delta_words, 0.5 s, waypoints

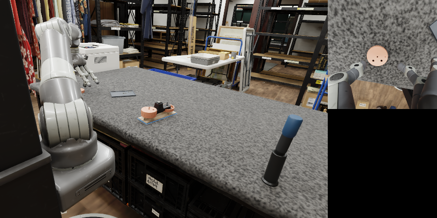R -496 360 1160, 3 100 -2, 91 -3 -42, 84, tips 0 -55 176, 30 124 157, 0 52 178, -30 122 160. Base. Camera 427, 3 40 92, 100 -7 0

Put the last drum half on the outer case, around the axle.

R left 13 down 11 away 11 ccw 1 tipleft 1 open 1t500500500i500500500m500500500r500504496 B500500500
